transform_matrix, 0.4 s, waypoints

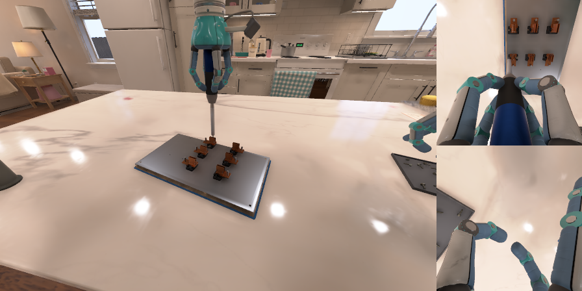R 410 -364 97, -6 32 -94, 49 83 25, 12, tips 0 -13 111, 94 0 110, 0 13 111, -95 0 110. L 539 54 184, -1 -1 -100, -91 -41 1, 23, tips 0 19 122, 18 0 122, 0 -18 121, -19 0 122. Base. Camera 166 7 262, 83 7 -56, 8 -100 0
right matrix: -0.868 0.492 -0.063 0.410 0.449 0.834 0.322 -0.364 0.211 0.251 -0.945 0.097; gripper: 0.012; thumb: 0.000 -0.013 0.111; index: 0.094 0.000 0.110; middle: 0.000 0.013 0.111; ring: -0.095 0.000 0.110
left matrix: 0.408 -0.913 -0.012 0.539 -0.913 -0.408 -0.006 0.054 0.000 0.013 -1.000 0.184; gripper: 0.023; thumb: 0.000 0.019 0.122; index: 0.018 0.000 0.122; middle: 0.000 -0.018 0.121; ring: -0.019 0.000 0.122
base: 0.000 0.000 0.000

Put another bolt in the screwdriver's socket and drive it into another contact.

right matrix: -0.316 0.948 -0.021 0.412 0.939 0.316 0.134 -0.394 0.134 0.022 -0.991 0.087; index: 0.097 0.000 0.108; ring: -0.096 0.000 0.109
left matrix: 0.409 -0.913 -0.012 0.539 -0.913 -0.409 -0.006 0.054 0.001 0.014 -1.000 0.184; gripper: 0.009; thumb: 0.000 -0.009 0.104; index: -0.021 0.000 0.089; middle: -0.001 0.020 0.090; ring: 0.021 0.000 0.084
base: 0.000 0.000 -0.001
